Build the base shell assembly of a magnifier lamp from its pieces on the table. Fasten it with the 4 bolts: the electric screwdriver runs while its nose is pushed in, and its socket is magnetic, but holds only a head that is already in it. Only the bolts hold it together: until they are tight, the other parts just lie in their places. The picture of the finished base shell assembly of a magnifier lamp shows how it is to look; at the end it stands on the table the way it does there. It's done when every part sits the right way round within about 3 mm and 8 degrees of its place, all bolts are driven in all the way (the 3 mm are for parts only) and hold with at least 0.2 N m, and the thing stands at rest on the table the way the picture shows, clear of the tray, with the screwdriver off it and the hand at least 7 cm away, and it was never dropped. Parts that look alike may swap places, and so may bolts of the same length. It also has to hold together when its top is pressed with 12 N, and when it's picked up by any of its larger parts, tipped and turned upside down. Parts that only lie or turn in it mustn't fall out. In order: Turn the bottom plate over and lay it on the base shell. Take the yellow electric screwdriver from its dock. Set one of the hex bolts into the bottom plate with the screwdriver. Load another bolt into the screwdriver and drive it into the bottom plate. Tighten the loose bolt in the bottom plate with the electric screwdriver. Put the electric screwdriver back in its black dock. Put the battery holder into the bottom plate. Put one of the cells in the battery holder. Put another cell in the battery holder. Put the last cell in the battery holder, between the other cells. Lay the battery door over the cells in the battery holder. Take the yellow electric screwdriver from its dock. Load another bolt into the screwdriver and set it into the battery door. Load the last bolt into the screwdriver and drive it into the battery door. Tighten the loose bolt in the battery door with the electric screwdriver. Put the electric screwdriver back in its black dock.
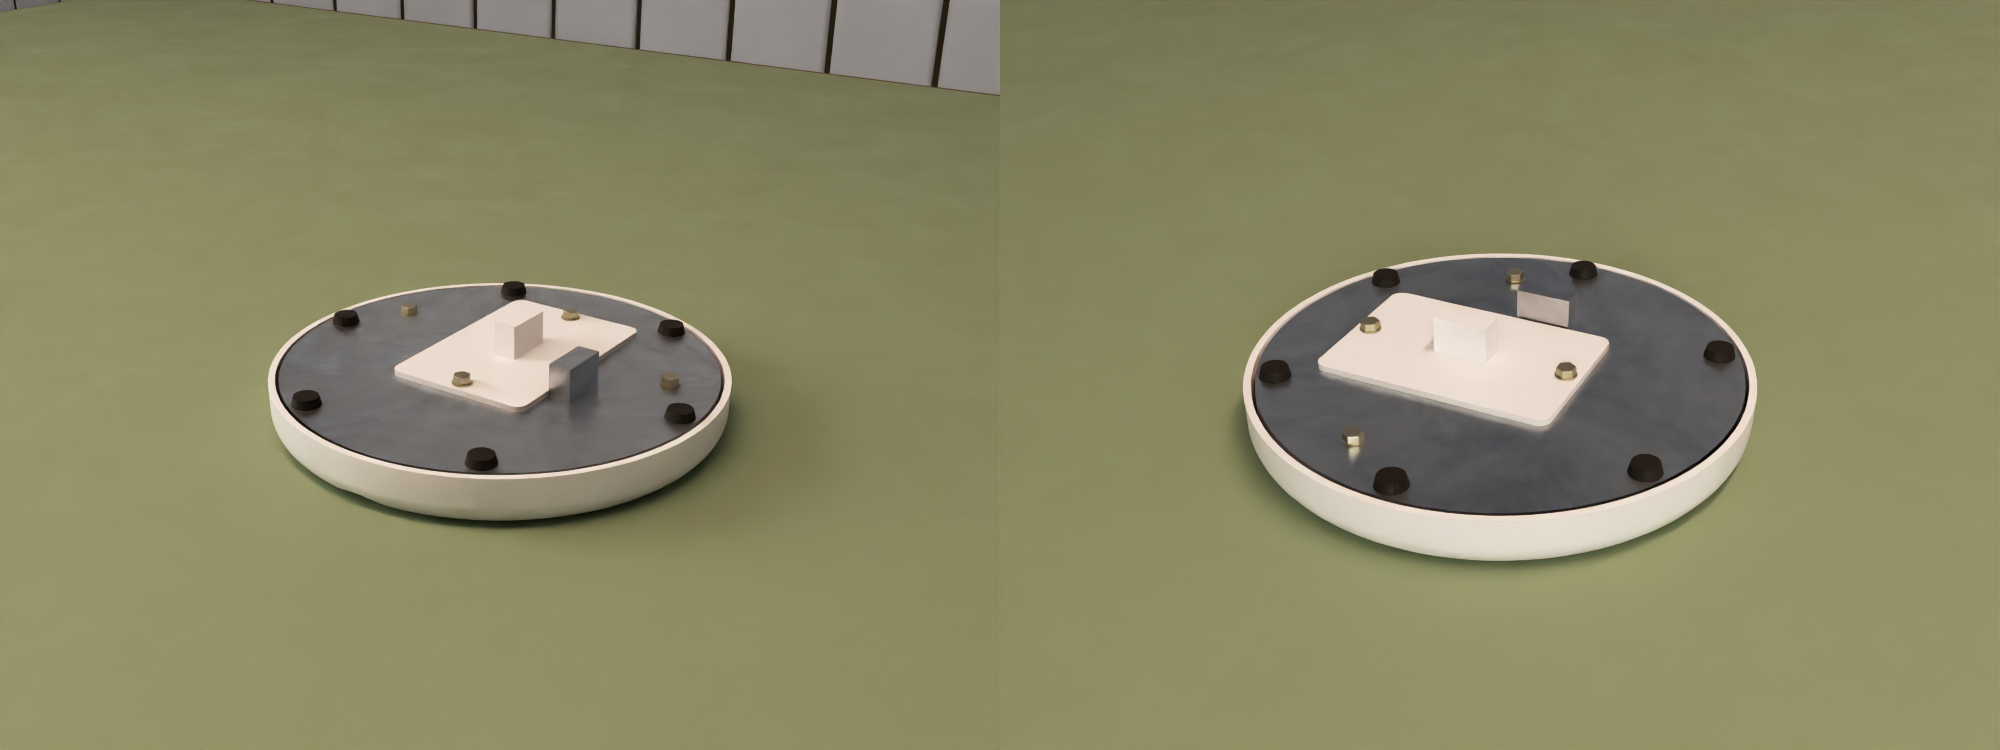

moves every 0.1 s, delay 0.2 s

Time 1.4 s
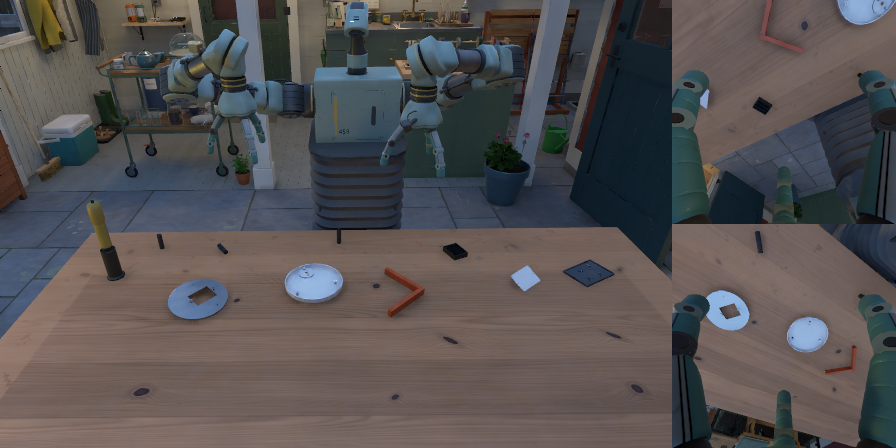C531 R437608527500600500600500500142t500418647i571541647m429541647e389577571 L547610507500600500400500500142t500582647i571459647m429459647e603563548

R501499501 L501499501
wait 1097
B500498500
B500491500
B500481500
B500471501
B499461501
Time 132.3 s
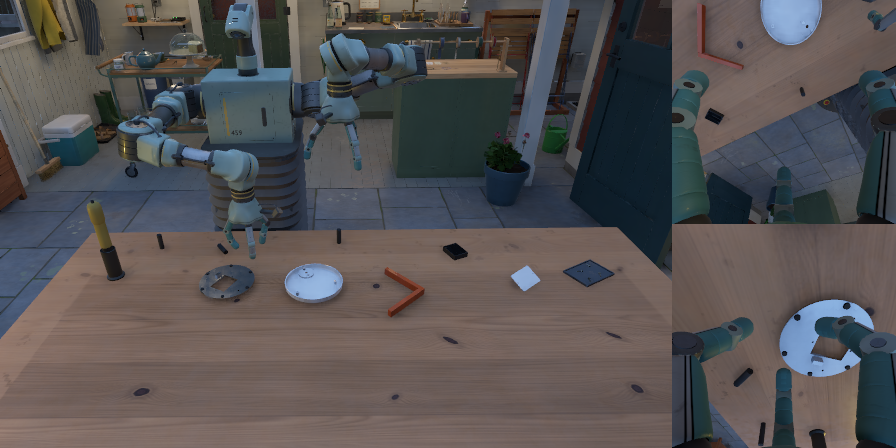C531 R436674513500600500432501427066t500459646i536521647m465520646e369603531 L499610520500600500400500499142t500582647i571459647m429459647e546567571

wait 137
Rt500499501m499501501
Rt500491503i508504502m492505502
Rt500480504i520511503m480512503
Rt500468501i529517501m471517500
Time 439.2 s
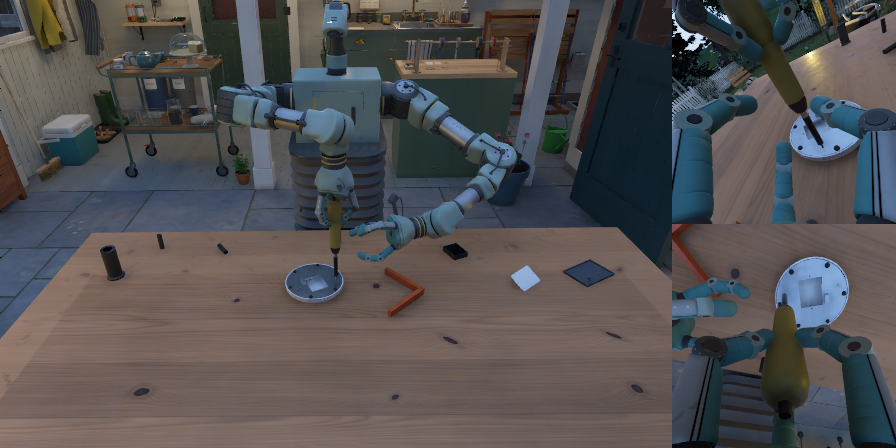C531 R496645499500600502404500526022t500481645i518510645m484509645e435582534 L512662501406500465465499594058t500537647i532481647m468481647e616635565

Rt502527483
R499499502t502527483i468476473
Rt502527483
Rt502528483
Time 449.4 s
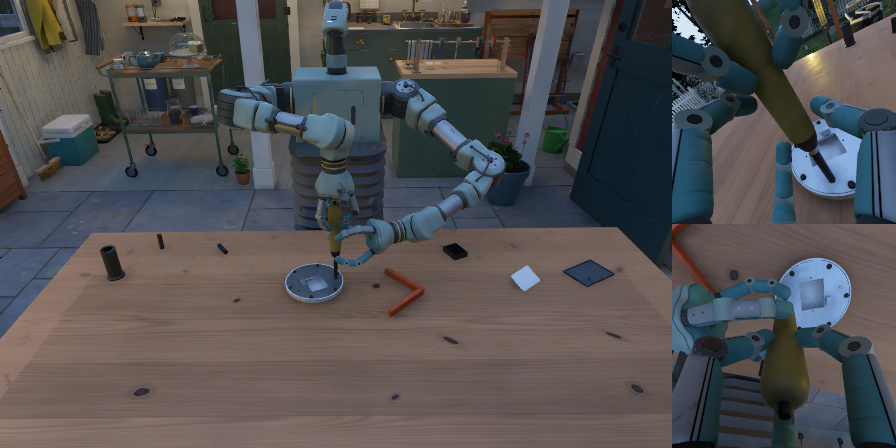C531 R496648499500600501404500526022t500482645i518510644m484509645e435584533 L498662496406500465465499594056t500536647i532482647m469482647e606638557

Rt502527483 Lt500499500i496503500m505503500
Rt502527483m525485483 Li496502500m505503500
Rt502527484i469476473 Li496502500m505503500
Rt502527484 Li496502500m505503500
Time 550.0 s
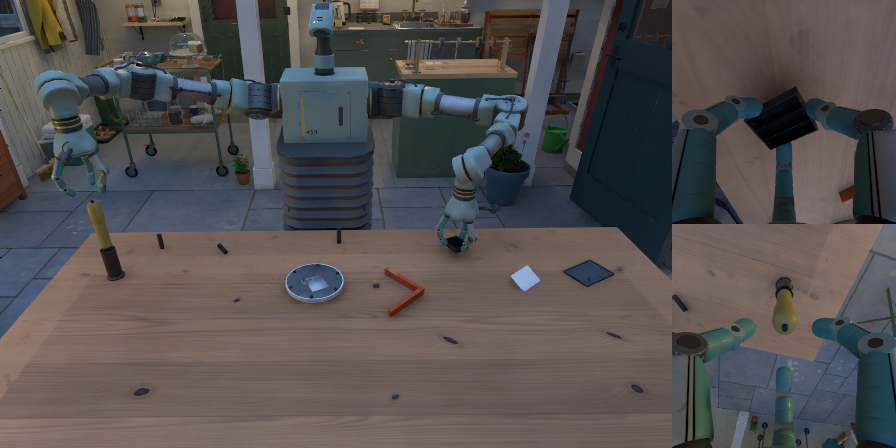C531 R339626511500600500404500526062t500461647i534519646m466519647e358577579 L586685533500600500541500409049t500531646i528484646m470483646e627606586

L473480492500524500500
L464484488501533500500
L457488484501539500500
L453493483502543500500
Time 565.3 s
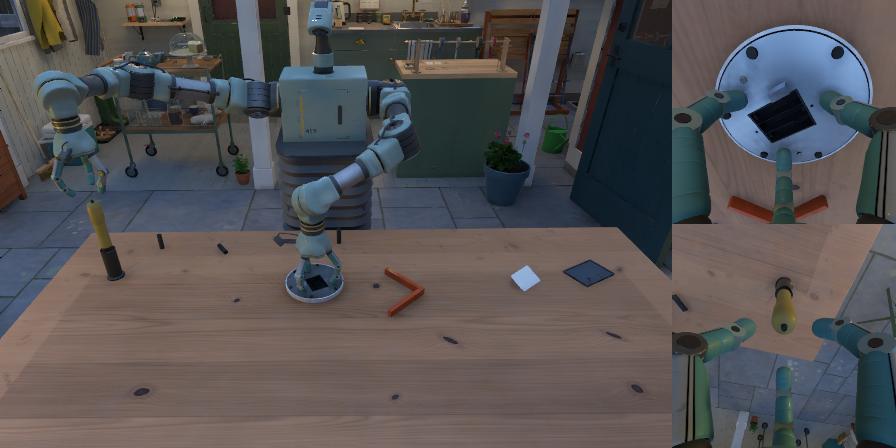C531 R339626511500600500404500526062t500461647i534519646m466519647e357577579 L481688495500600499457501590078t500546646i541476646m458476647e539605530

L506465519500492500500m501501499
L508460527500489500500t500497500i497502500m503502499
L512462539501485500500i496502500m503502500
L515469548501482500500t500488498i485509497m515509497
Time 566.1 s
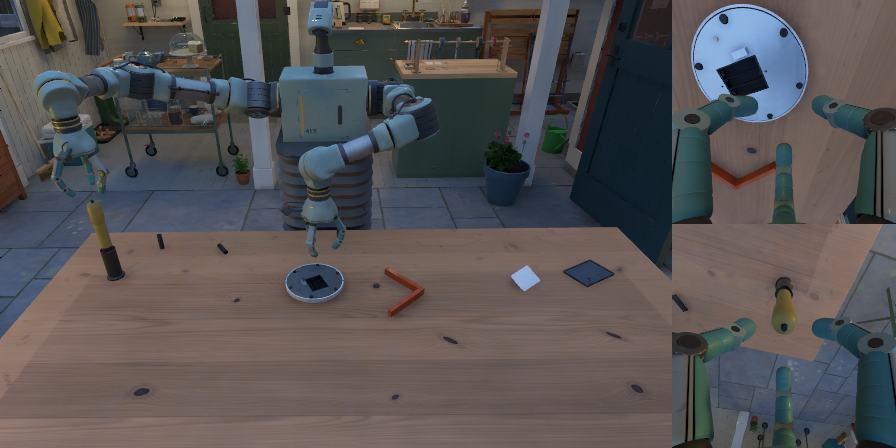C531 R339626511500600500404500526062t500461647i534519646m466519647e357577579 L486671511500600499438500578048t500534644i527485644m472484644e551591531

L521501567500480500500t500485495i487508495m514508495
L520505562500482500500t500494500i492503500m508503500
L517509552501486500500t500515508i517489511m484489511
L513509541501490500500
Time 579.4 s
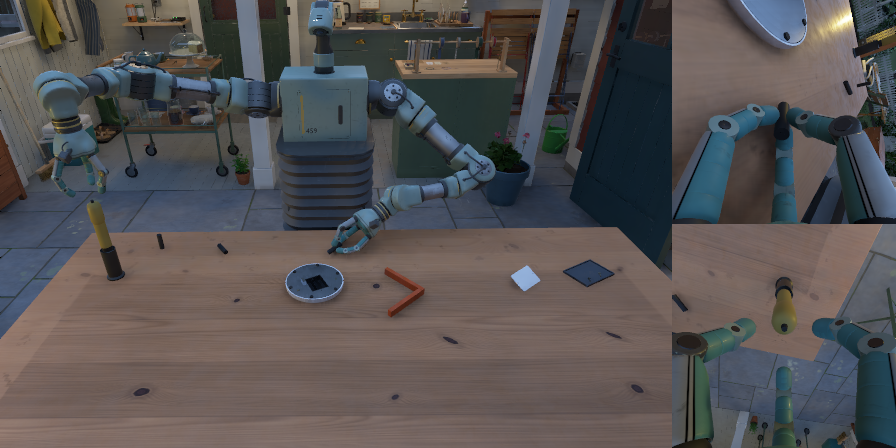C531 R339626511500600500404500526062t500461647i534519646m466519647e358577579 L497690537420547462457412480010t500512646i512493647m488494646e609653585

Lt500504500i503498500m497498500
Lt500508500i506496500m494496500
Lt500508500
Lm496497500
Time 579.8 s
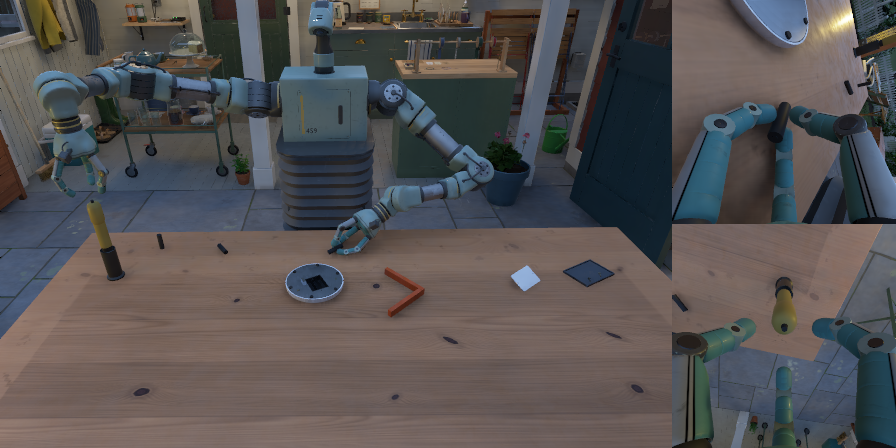C531 R339626511500600500404500526062t500461647i534519646m466519647e357577579 L497691537420547462457412480016t500515646i515491647m486492646e609655586

hold
Lm499499500
L503497502
L506494503
L510487505
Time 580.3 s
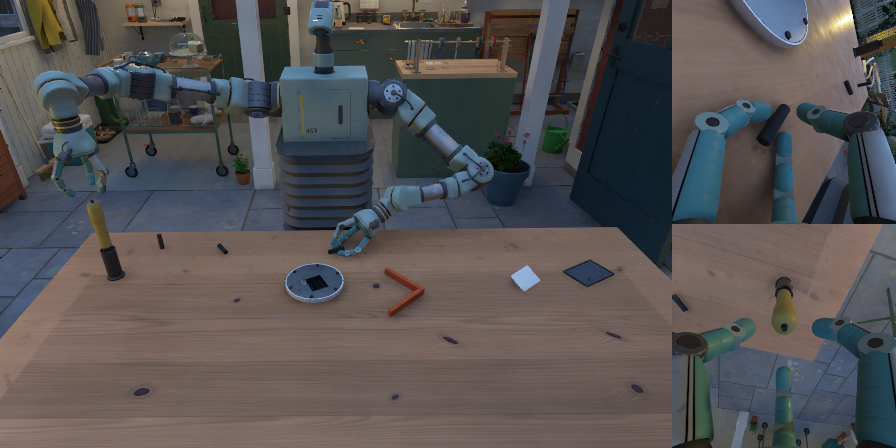C531 R339626511500600500404500526062t500461647i534519646m466519647e358577579 L497691537420547462457412480030t500523646i520488647m481489646e609655587

L512481506501500498500
L509478504505500491500
L504479502509500483500
L497484499513500474500
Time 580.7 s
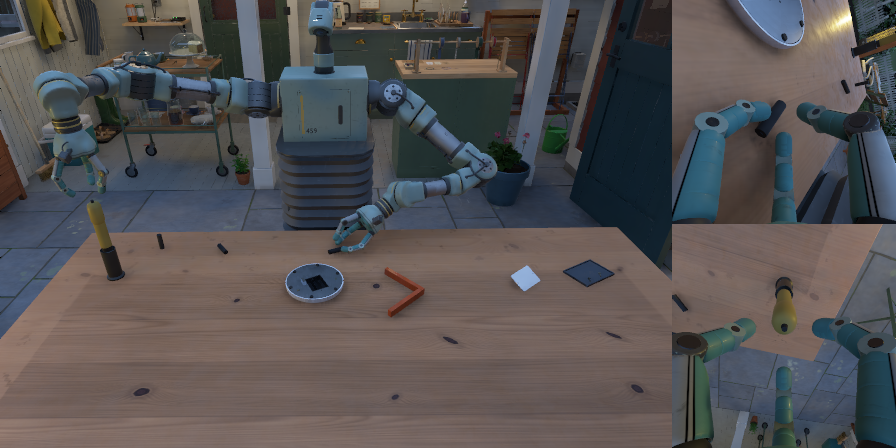C531 R339626511500600500404500526062t500461647i534519646m466519647e358577579 L500687539421548463457412480030t500523646i520488647m480488646e611653588

L494489498515500467500
L491491497517501462500
L491492497518501459500e432453409
L490492497519500458500
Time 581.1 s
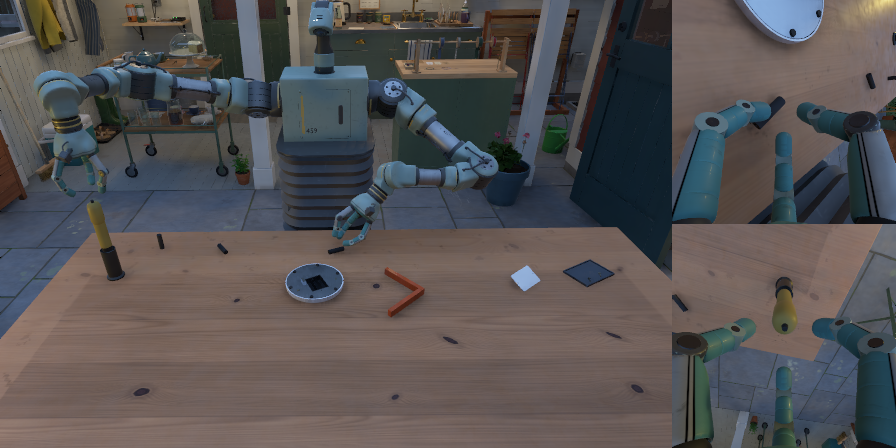C531 R339626511500600500404500526062t500461647i534519646m466519647e358577579 L500683538438573471434432468030t500523646i520488647m480488646e607646573

L490493496519500458500
L492494497517500463500
L494494498513500471500
L497495500508499482500
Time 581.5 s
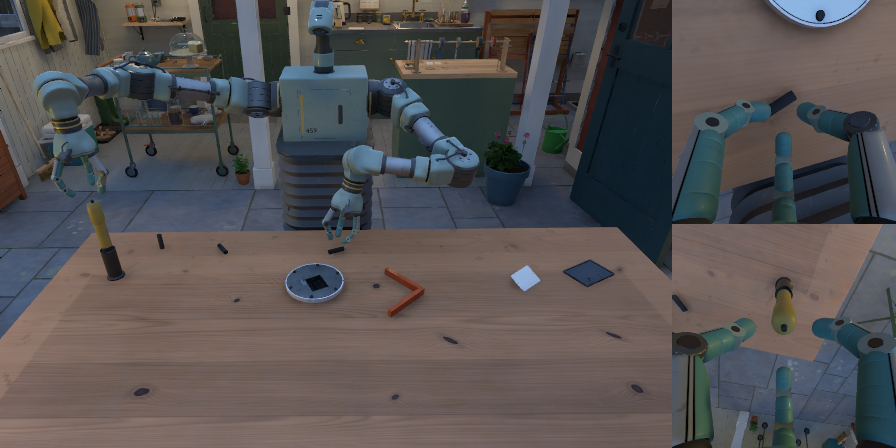C531 R339626511500600500404500526062t500461647i534519646m466519647e357577579 L497682537479597490412477459030t500523646i520488647m480488646e583631545

L499497500504499491500
L501498501
hold
hold
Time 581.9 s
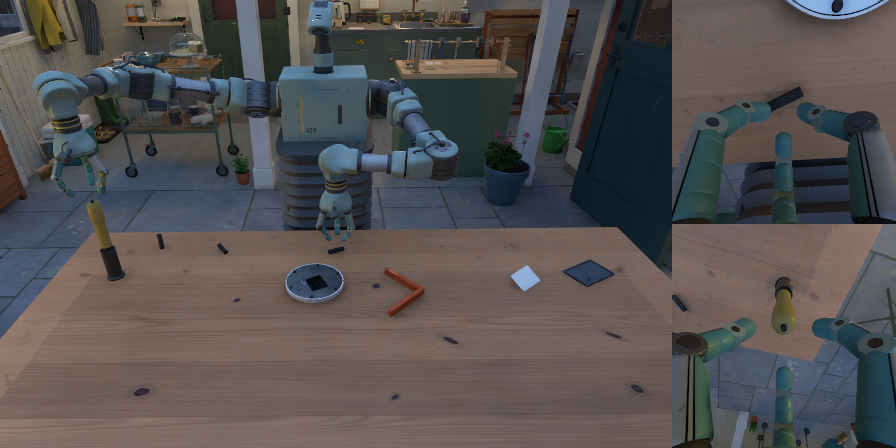C531 R339626511500600500404500526062t500461647i534519646m466519647e357577579 L496681537500600500410500457030t500523646i520488647m480488646e567621535

hold
hold
hold
hold
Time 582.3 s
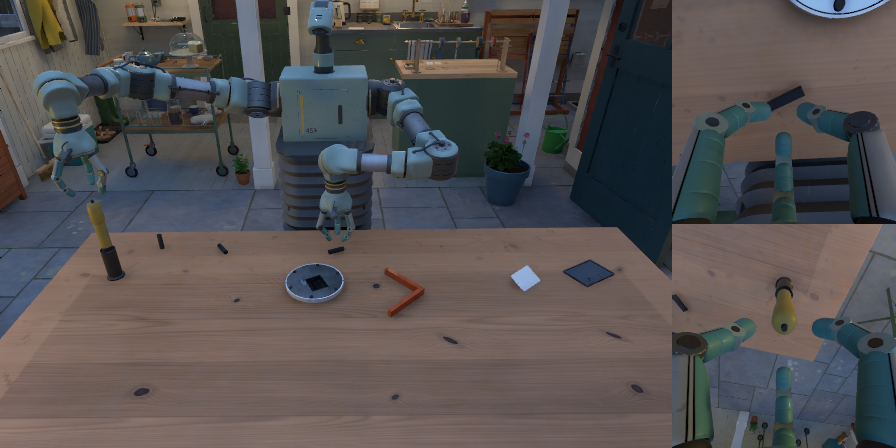C531 R339626511500600500404500526062t500461647i534519646m466519647e357577579 L496680537500600500410500457030t500523646i520488647m480488646e567620535

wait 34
L501499501500496500500
L501500501500491500500
L501500502500481500500
L501500503500471500500
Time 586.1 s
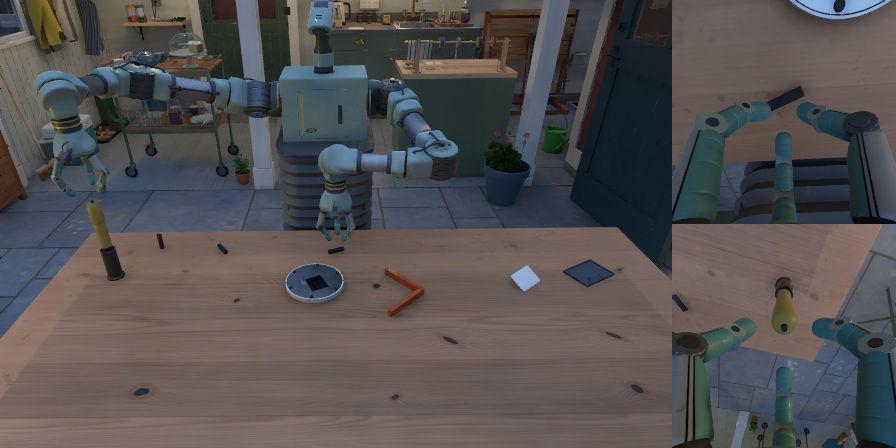C531 R339626511500600500404500526062t500461647i534519646m466519647e357577579 L496681537500600500411500455030t500523646i520488647m480488646e567621535

L502499504500460500500
L502499504500452500500
L502499504500447500500
L502499504500445500500t500502500i502499500m498499500
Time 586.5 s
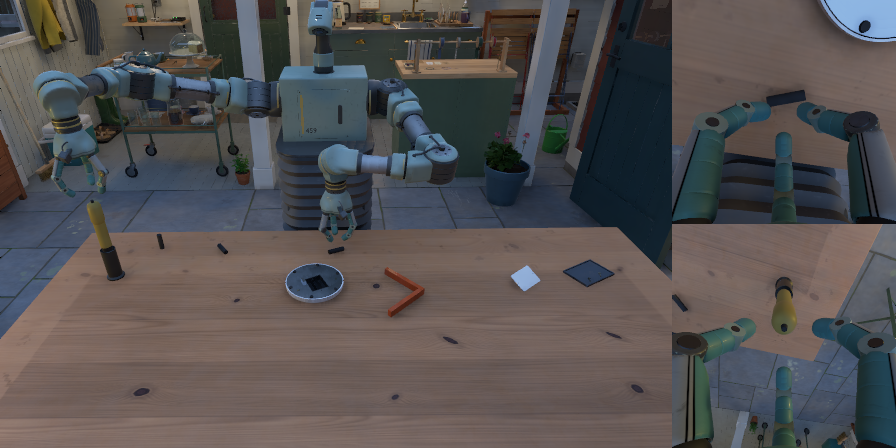C531 R339626511500600500404500526062t500461647i534519646m466519647e357577579 L497681537500600500431500428030t500523646i520488647m480488646e567624536

L502500504500444500500e499512503
L502499504500445500500
L501499503500450500500e500501500
L501499503500457500500
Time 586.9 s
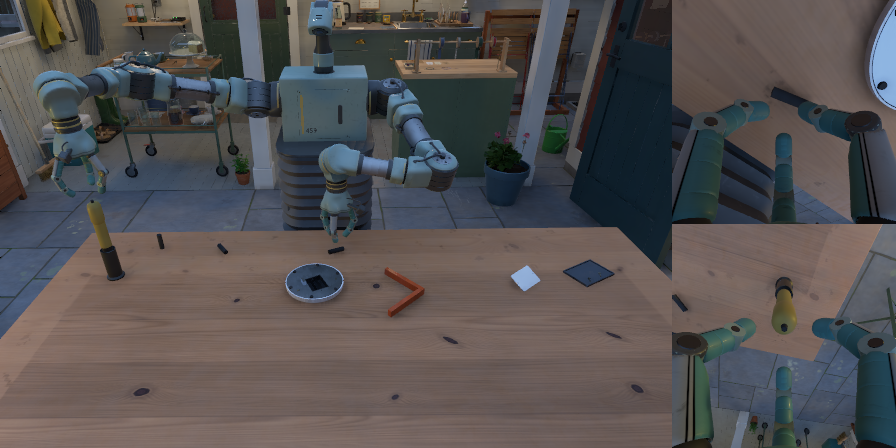C531 R339626511500600500404500526062t500461647i534519646m466519647e357577579 L497681539500600500487500401033t500524646i521487647m479488646e567630538

L501499503500469500500e499496499
L501500503500479500500
L501499502500489500500e500494498
L501499501
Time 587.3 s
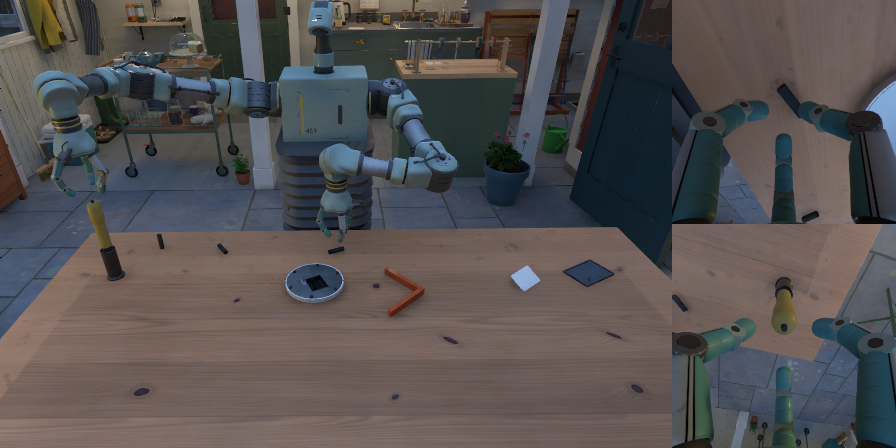C531 R339626511500600500404500526062t500461647i534519646m466519647e357577579 L497681539500600500533500406034t500525646i522487647m479487646e567630538

hold
hold
hold
hold
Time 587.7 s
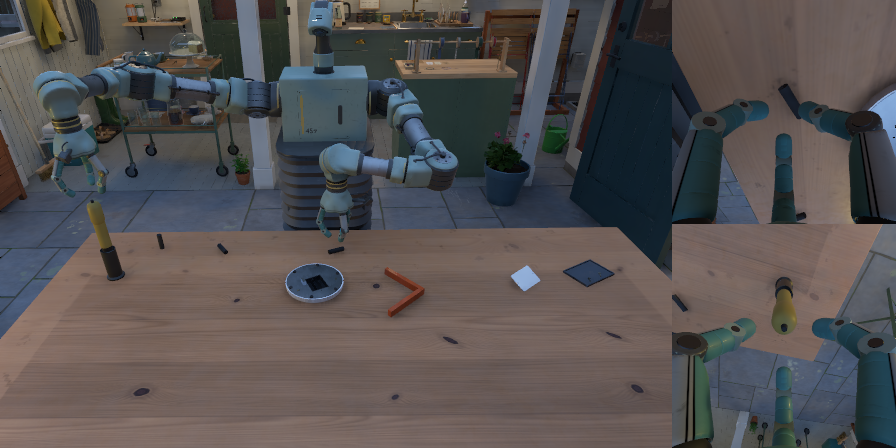C531 R339626511500600500404500526062t500461647i534519646m466519647e357577579 L497681539500600500540500408034t500525646i522487647m479487646e567629538

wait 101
L501500501
L501504500
L501510500
L500518500
L500524500
L500524500499499500500
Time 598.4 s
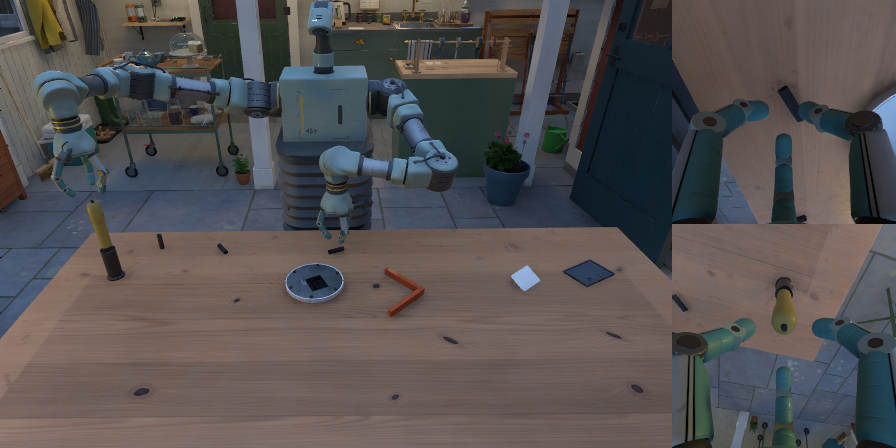C531 R339626511500600500404500526062t500461647i534519646m466519647e357577579 L498683539500600501540501408034t500525646i522487647m479487646e567630538

L501520501e499508503
L501513500
L501507501500500500500
Le500498499
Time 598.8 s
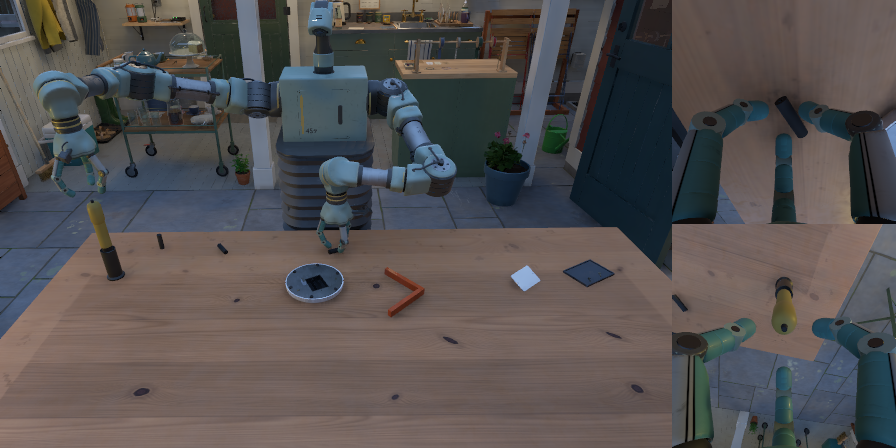C531 R339626511500600500404500526062t500461647i534519646m466519647e357577579 L497691539500600500540500409034t500525646i522487647m479487646e567634539

hold
L501499501
hold
hold
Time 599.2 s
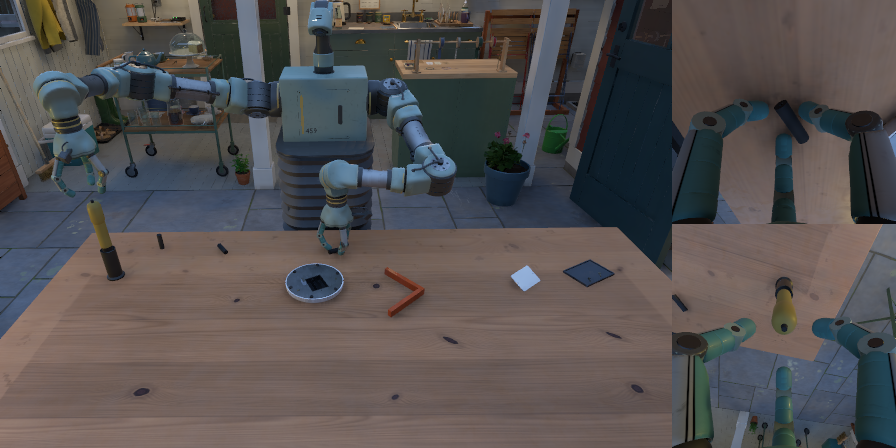C531 R339626511500600500404500526062t500461647i534519646m466519647e357577579 L497692539500600500540500408034t500525646i522487647m479487646e567634539

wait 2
Lt500496500i496503500m504503500
hold
Lt500496500i495503500
Lt500496500i495503500m504502500
Lt500496500i495502500m504502500
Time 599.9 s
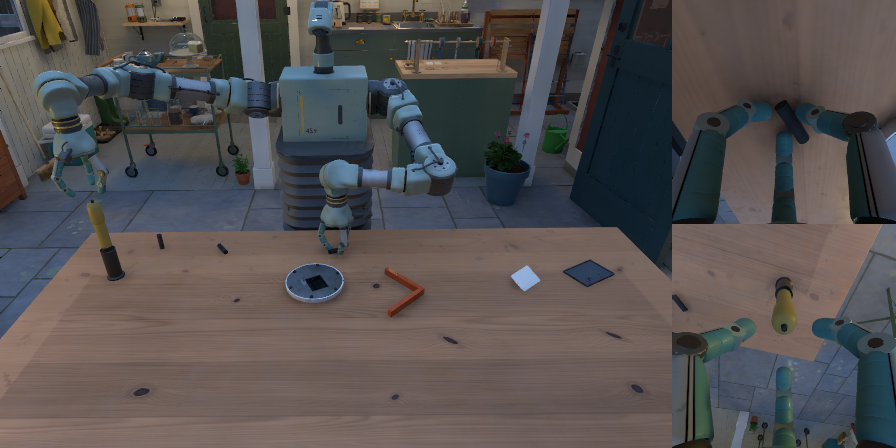C531 R339626511500600500404500526062t500461647i534519646m466519647e357577579 L497692539500600500540500408027t500521646i519489647m482490647e567634539

Lt500496501i495503500m504502500
Lt500501500i495503500m504503500
Li500500499m505503500
hold
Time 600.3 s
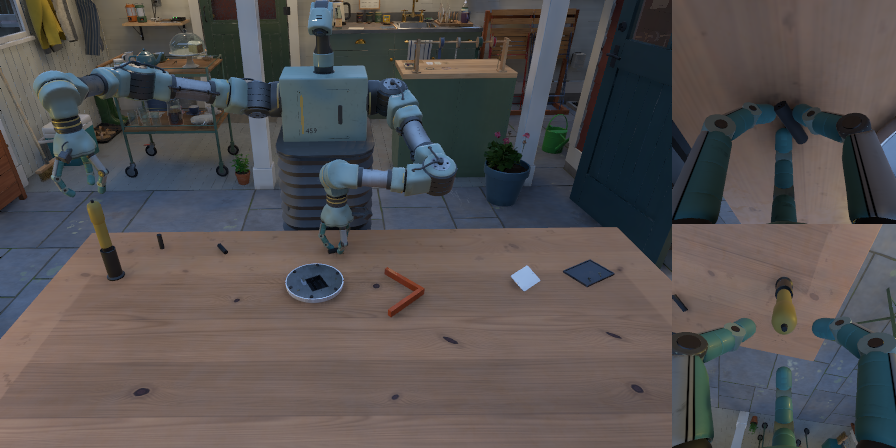C531 R339626511500600500404500526062t500461647i534519646m466519647e357577579 L497692539500600500540500408019t500518647i515491647m485491647e567634539

Lt500499499i498501499m501501499
Lt500495499i493504498m504503497
Lt500492497i489506496m508505495
hold
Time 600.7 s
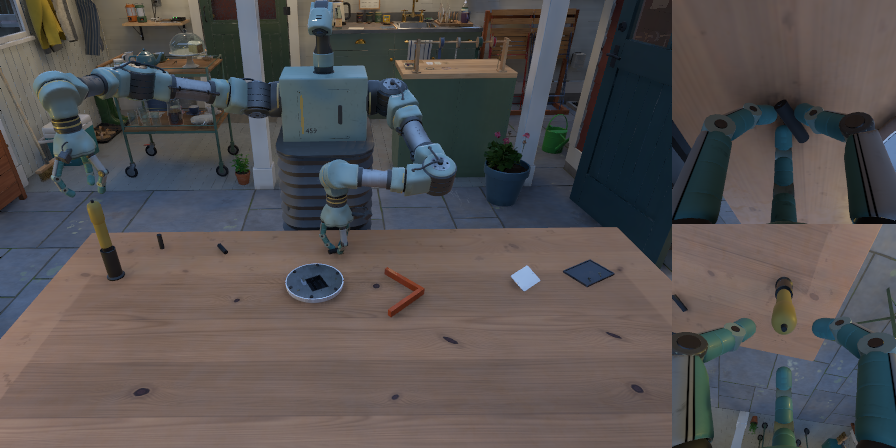C531 R339626511500600500404500526062t500461647i534519646m466519647e357577579 L497692539500600500540500408018t500520647i514492646m488493647e567634539

hold
hold
hold
hold
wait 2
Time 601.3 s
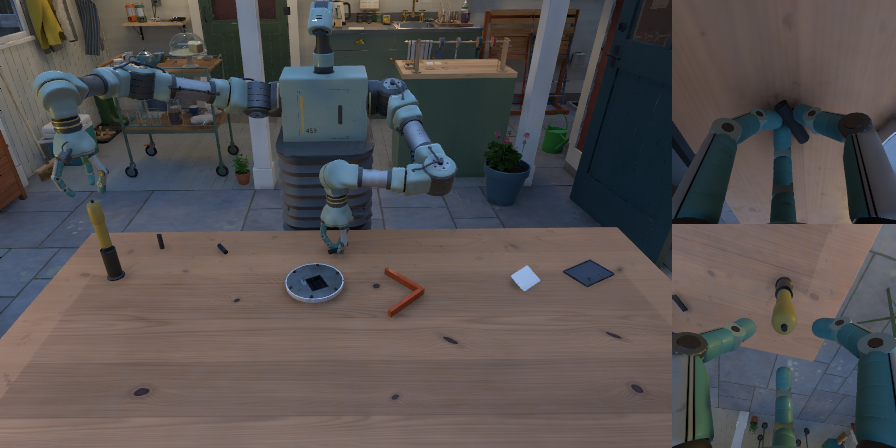C531 R339626511500600500404500526062t500461647i534519646m466519647e357577579 L497692539500600500540500408010t500519646i507493645m492494645e567634539

hold
L501498501
L500497501
L500493501
L500486501
L501482501
L501482501
L501487501
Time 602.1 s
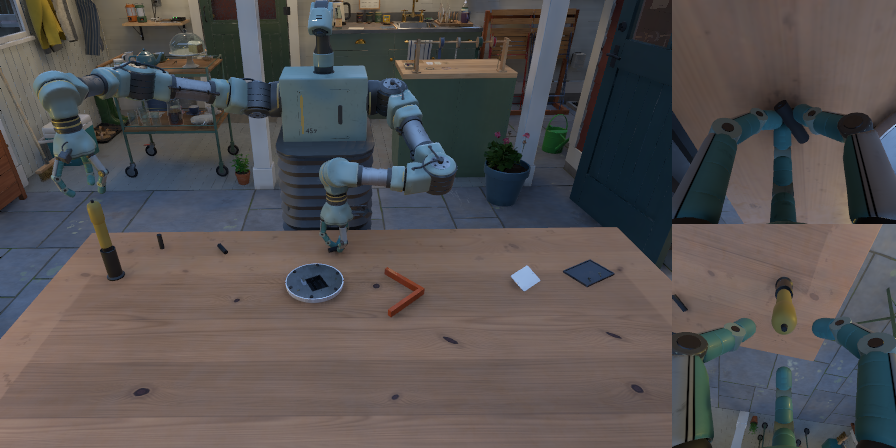C531 R339626511500600500404500526062t500461647i534519646m466519647e357577579 L497690539500600500540500408010t500519646i507493645m492494645e567633539

hold
hold
hold
hold
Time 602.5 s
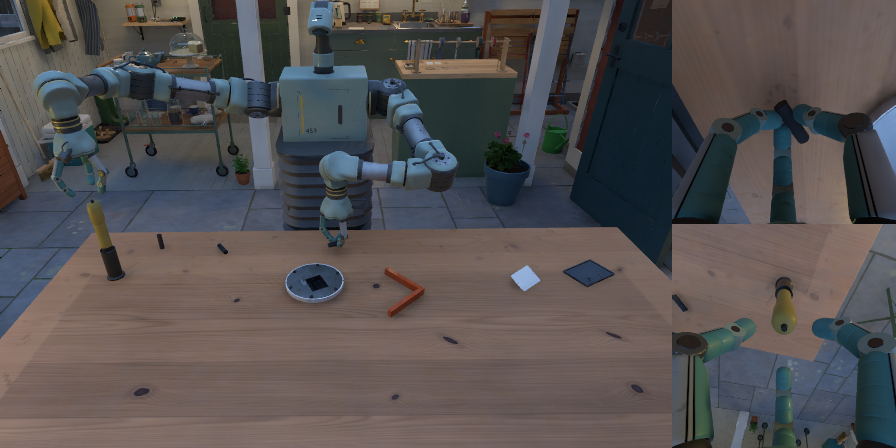C531 R339626511500600500404500526062t500461647i534519646m466519647e357577579 L497686539500600500540500408010t500519646i507493645m492494645e567630538

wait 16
L501498501
L501495501
L501491500500499500500
L500486496500495500500
L498483491500488500500
L495481483500479500500
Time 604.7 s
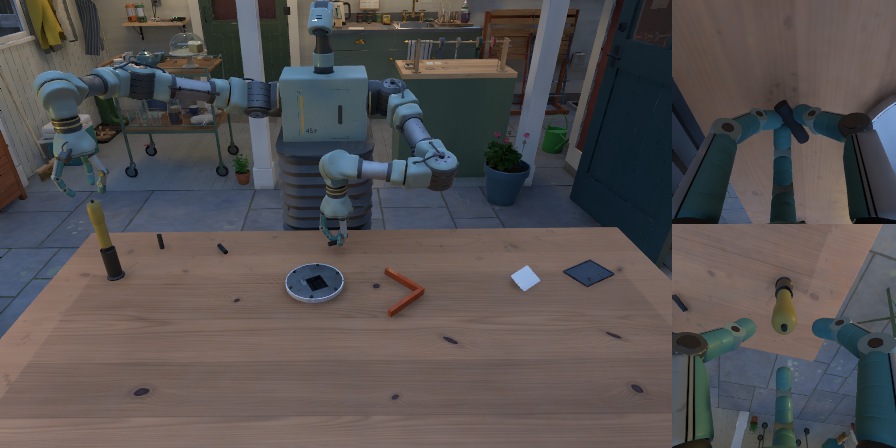C531 R339626511500600500404500526062t500461647i534519646m466519647e357577579 L497685539500600500541500409010t500519646i507493645m492494645e567629538

L493482476501471500500
L491486469502463501500
L490491464504457501500
L489495461506452501500
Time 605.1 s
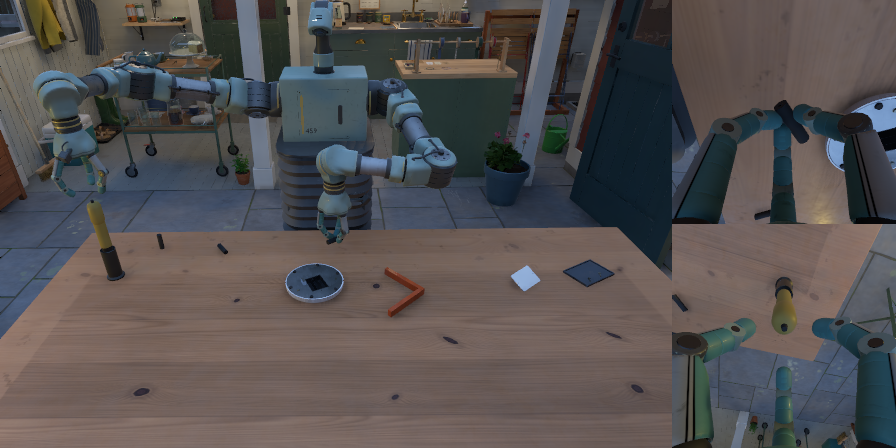C531 R339626511500600500404500526062t500461647i534519646m466519647e357577579 L495679533500600501561501421010t500519646i507493645m492494645e565627536

L489497459508450500500e480504497
L489498459509450500500
L488499459509452499500
L489499460509454498500
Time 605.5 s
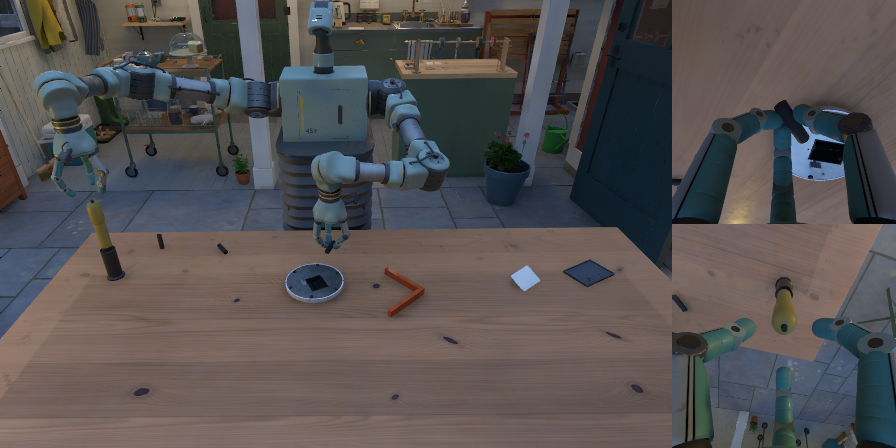C531 R339626511500600500404500526062t500461647i534519646m466519647e357577579 L491678520497600508594505465010t500519646i507493645m492494645e561628536

L490501462509457498500
L490505465508462498500e469497496
L491510470507469498500
L492514476505479498500
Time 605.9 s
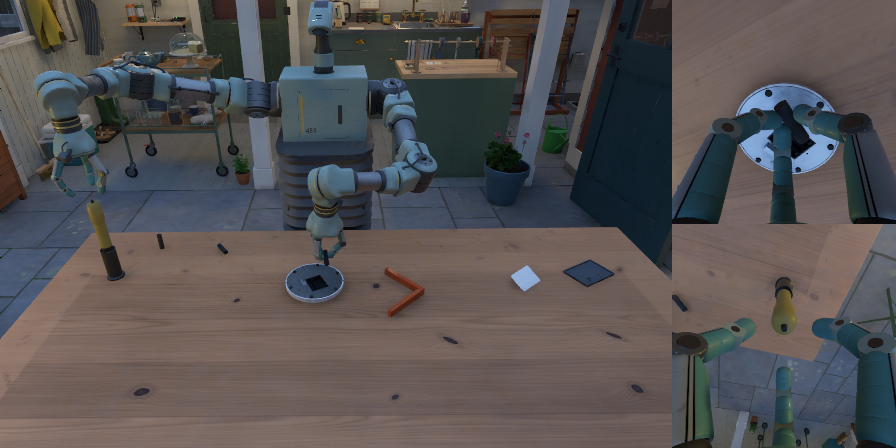C531 R339626511500600500404500526062t500461647i534519646m466519647e357577579 L487678507493598517598504518010t500519646i507493645m492494645e552629534

L495515483502487499500
L497513490
L499509494
L501504498500499500500
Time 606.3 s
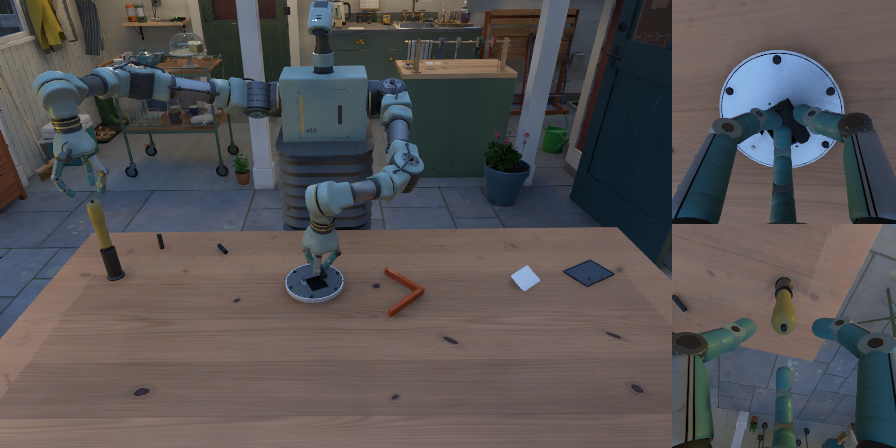C531 R339626511500600500404500526062t500461647i534519646m466519647e357577579 L484683499490597521591500541010t500519646i507493645m492494645e543628534

hold
L501499501500500500500
hold
hold
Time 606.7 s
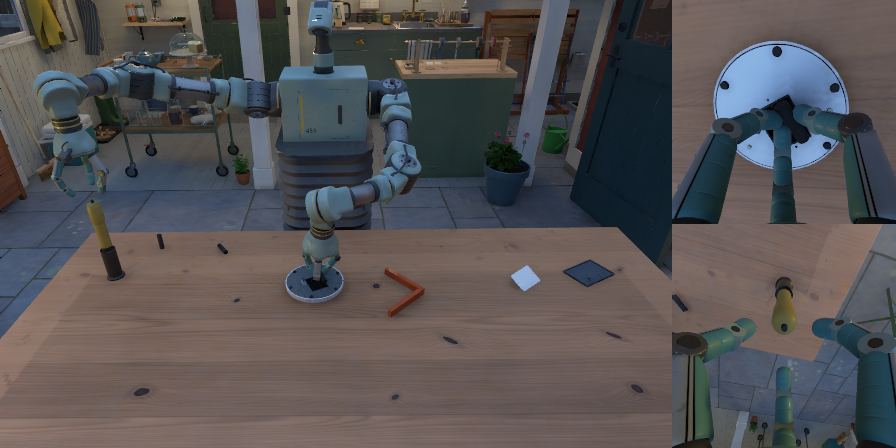C531 R339626511500600500404500526062t500461647i534519646m466519647e357577579 L484685498490597521590500543010t500519646i507493645m492494645e541629534

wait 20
L501499501
L500502501
L500505501
L501508501499500500500
L502508500
L502505499
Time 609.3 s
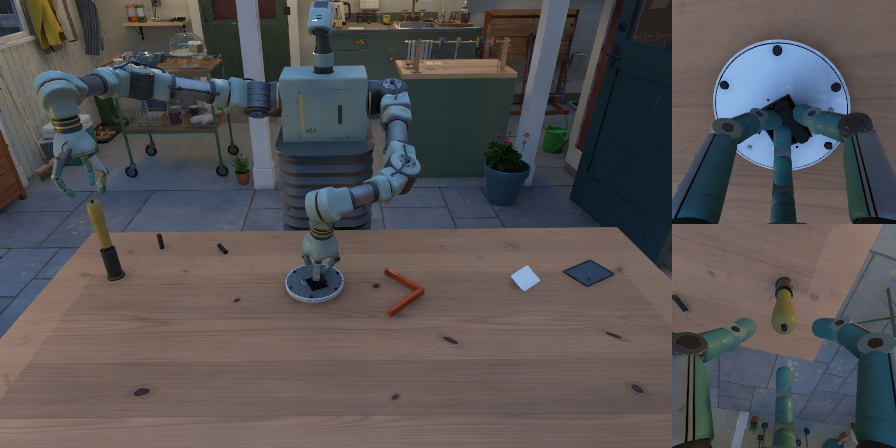C531 R339626511500600500404500526062t500461647i534519646m466519647e357577579 L484686497490597521591500542010t500519646i507493645m492494645e541630534

L502502499499500500500
L501500500497500499500
L501500501495500498500
L501500502495500497500e502497499
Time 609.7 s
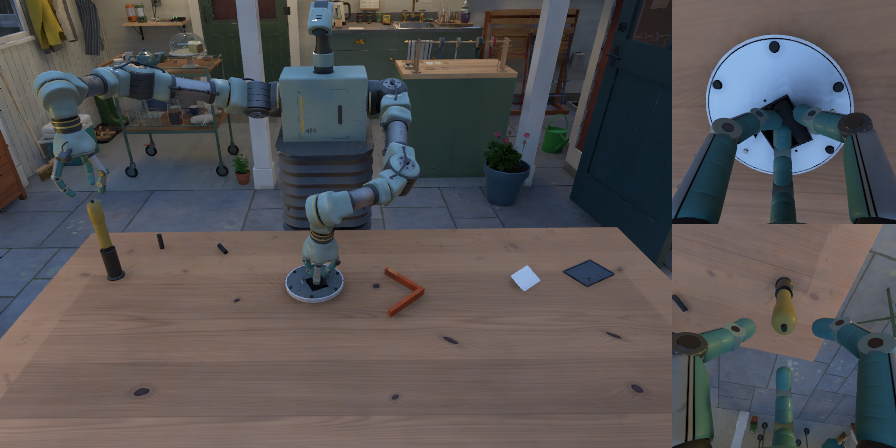C531 R339626511500600500404500526062t500461647i534519646m466519647e357577579 L484688497490597520591500542010t500519646i507493645m492494645e540631535

L501500502495500498500
hold
hold
hold
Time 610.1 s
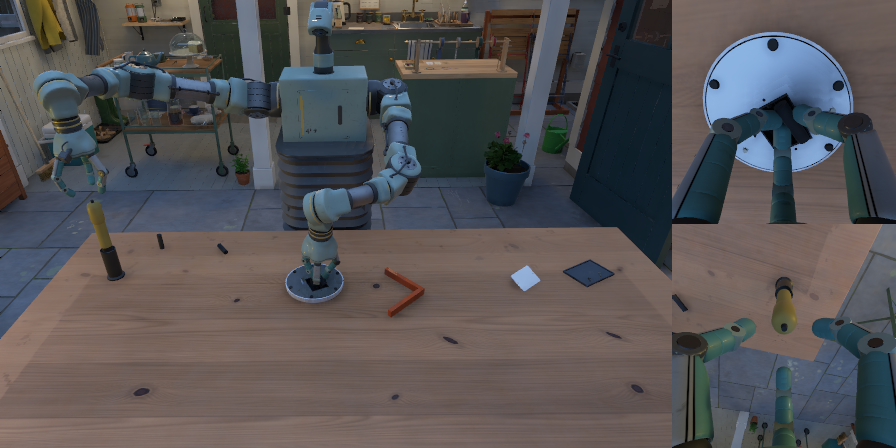C531 R339626511500600500404500526062t500461647i534519646m466519647e357577579 L484688497493599515591500542009t500518646i507493645m492493645e542630534

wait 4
Lt500495498i499504498m502503498
Lt500500499i505500500m495499500
Lt500504501i512496502m489496502
Lt500505501i513495502m487495502
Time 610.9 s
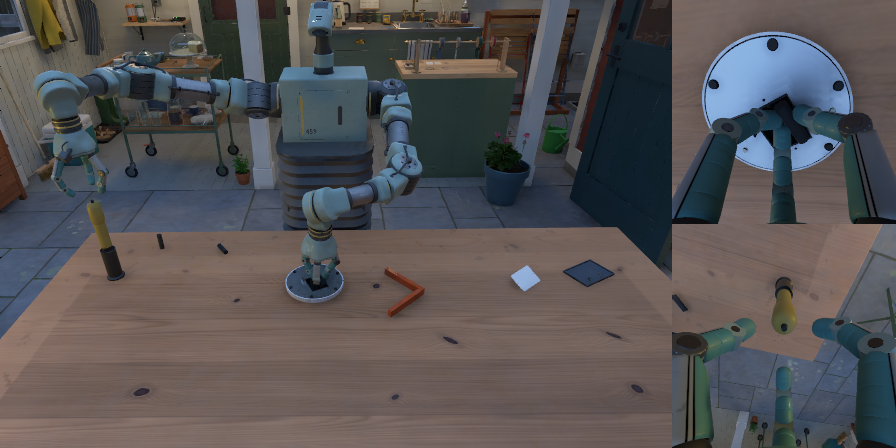C531 R339626511500600500404500526062t500461647i534519646m466519647e357577579 L484688497493599514591500542010t500518646i507493645m492493644e542630534

Lt500506501i512495502m488495502
Lt500507502i506497501m495497501
Lt500506501i502499500m497498501
Lt500505501
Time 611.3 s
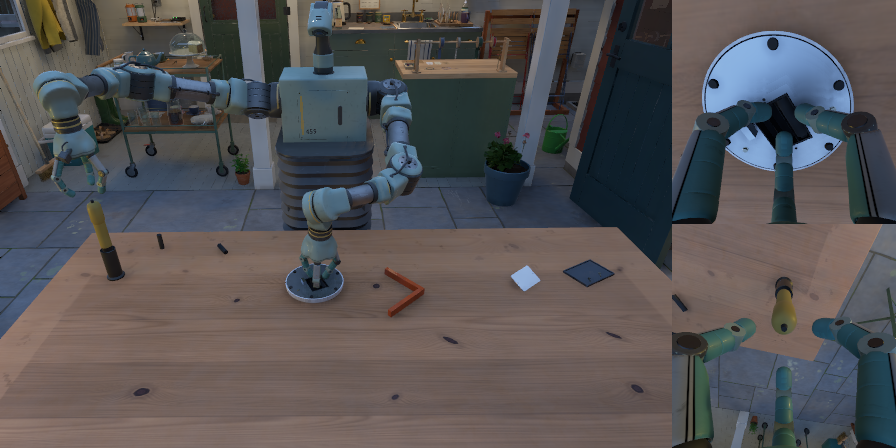C531 R339626511500600500404500526062t500461647i534519646m466519647e357577579 L484688497493599514591500542029t500522646i520488647m481489646e542630534

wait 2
Lt500503501
Lm497498501
Lm497497501
hold
Lt500502501
Lt500502502
Lm497497502
Lt500501502
Lt500501501
hold
Lm498497501
hold
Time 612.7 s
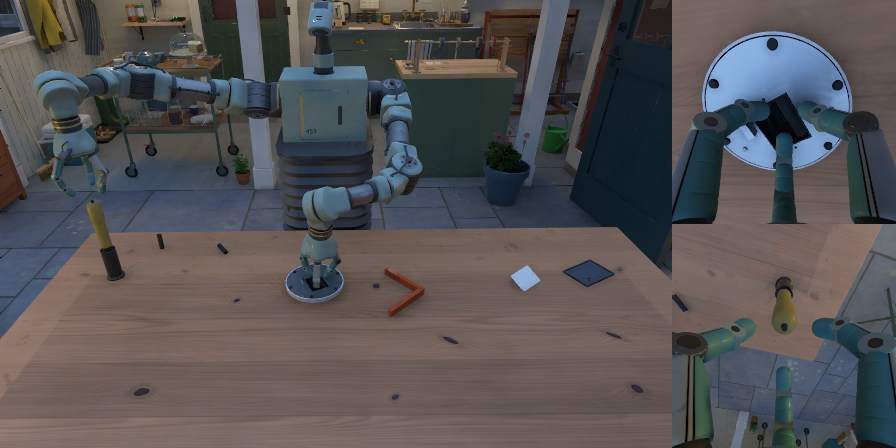C531 R339626511500600500404500526062t500461647i534519646m466519647e358577579 L484688497493599513591500542033t500524647i521488647m479488647e542630534

Lt500502500
hold
Lt500501500
Lt500501500
hold
hold
hold
Lm497496501
hold
Lt500500499
Lt500500499
Lt500499500
hold
hold
hold
Lm497496502
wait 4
Lt500501501m496496502
hold
hold
hold
Lt500501500
hold
hold
hold
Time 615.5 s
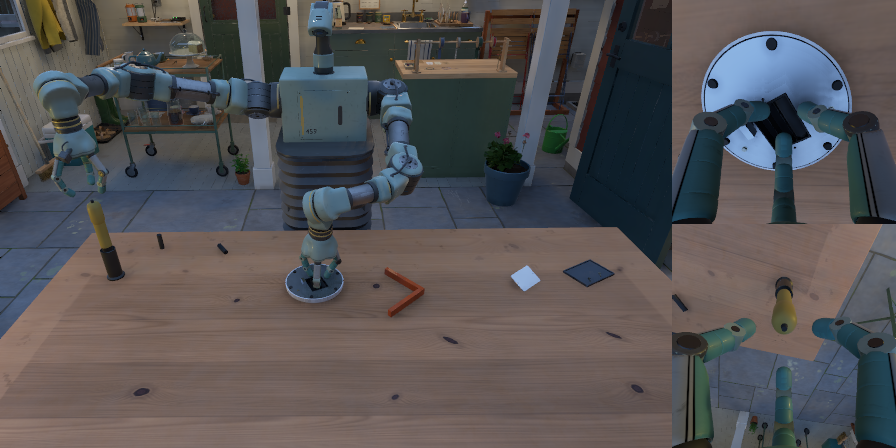C531 R339626511500600500404500526062t500461647i534519646m466519647e358577579 L484688497493599513591501543032t500524647i521488647m479488647e542630534

Lm496496502
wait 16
Lm495495502
hold
hold
hold
hold
hold
hold
hold
hold
hold
R503498502500502500500 L501499502
R506496503500505500500t500501500m501500500 L501496502
R515494507500513500500t500503499i497498499m504498499 L503488502
R525492512500522500500t500508498i491495498m509495498 L505477502
R537493517500534501500t500515496i481489494m518489494 L510465503m498497501
R547494521500544501500t500523492i473484488m527484488 L515455506m503502499
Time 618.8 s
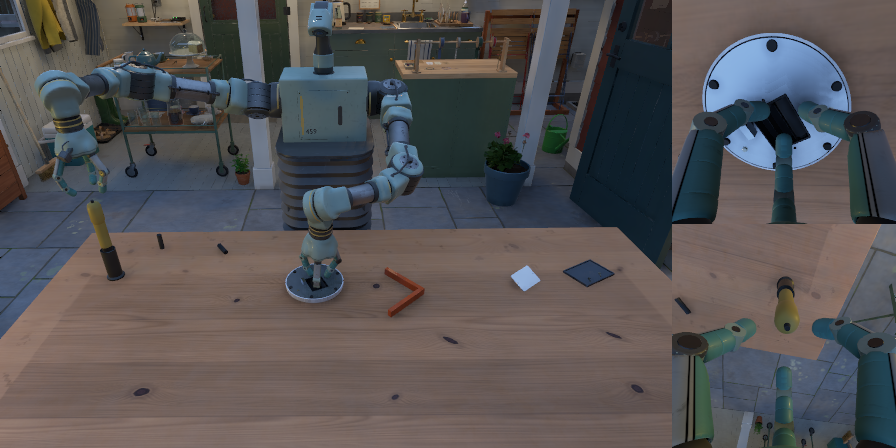C531 R341626512500600500405500531060t500462647i533519646m467519646e357577580 L484687497493599513591500542034t500524647i521488647m477486648e543630534

R555496524500551501500t500517495i480489492m520488492 L523450508m504504498
R559496526500555500500t500492504i511506506m489506506 L531451510
R561497526500557500500m481511509 L539458512
R562498527500558499500t500489505i514508507m486509507 L547467514
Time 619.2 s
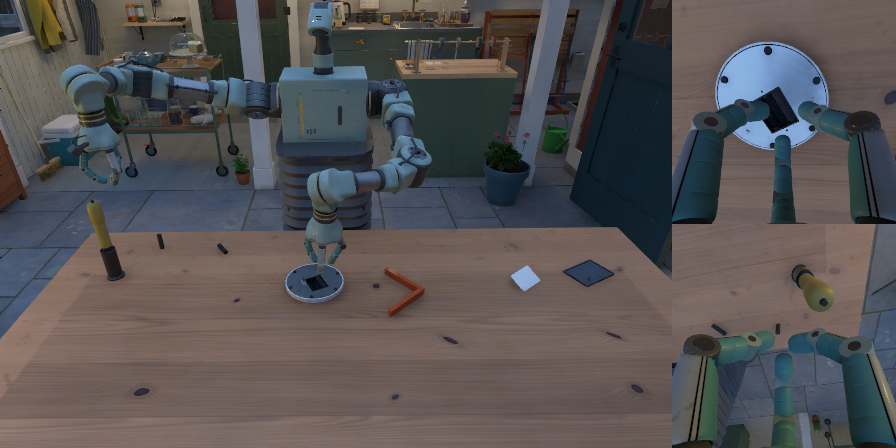C531 R354624518499600500428499569008t500484640i509505637m492505637e353578587 L488674498493599513591501542035t500524647i521488647m477485648e549623532

R561499526500558499500i505503502m495503502 L554479517
R560499526500557499500t500501500 L560489519
R559499525500557500500t500468500i499500500m501499500 L563496521
R559499525500556500500t500476500 L564499521
